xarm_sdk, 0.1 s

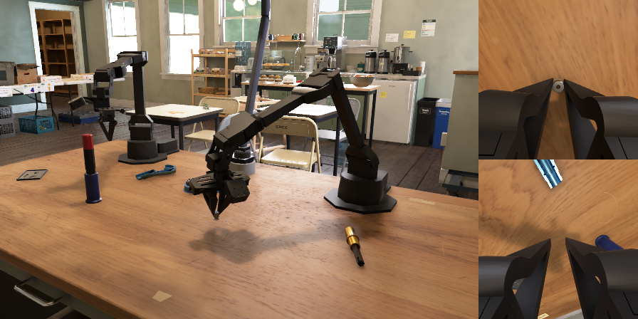R 366 -308 167, 1 0 -100, 53 85 0, 19. L 462 210 46, -13 -22 -97, -87 49 1, 13. Camera 1244 777 450, -81 -52 -26, -54 84 0
right.set_servo_cartesian([365.8, -307.9, 167.0, 179.8, 0.3, 148.2])
right.set_gripper_position(241)
left.set_servo_cartesian([461.8, 209.9, 46.2, 179.5, -14.7, -119.4])
left.set_gripper_position(169)

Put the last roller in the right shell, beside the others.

right.set_gripper_position(237)
left.set_servo_cartesian([440.8, 180.4, 57.8, 179.4, -14.5, -118.7])
left.set_gripper_position(40)
